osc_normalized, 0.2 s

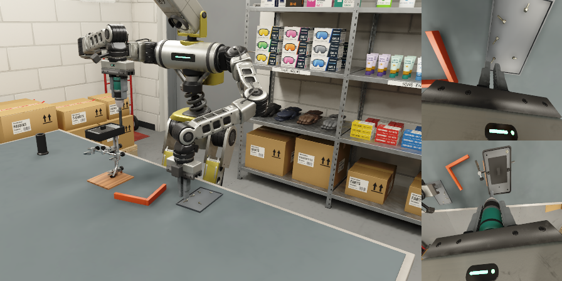R 458 -47 321, 1 0 -100, 0 -100 0, 34. L 513 258 35, 0 0 -100, 12 99 0, 9. Base. Camera 1419 835 595, -83 -44 -33, -48 88 2

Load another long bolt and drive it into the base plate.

[0.003, 0.003, 0.031, 0.000, 0.000, 0.000, 1.00, 0.000, 0.000, 0.000, 0.000, 0.000, 0.000, 0.83, 0.000, 0.000, 0.000]
